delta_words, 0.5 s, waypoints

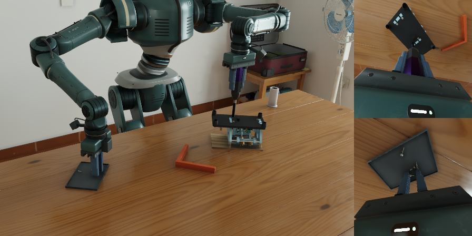R -220 669 1089, 0 100 1, 30 0 96, 17. L 231 468 1365, 0 100 0, -82 0 -57, 32. Base. Camera 688, 2 40 91, 100 -4 0

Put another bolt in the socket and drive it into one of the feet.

R left 10 up 7 near 18 ccw 15 close 17 L up 1 tipaway 0 close 32 B500500500
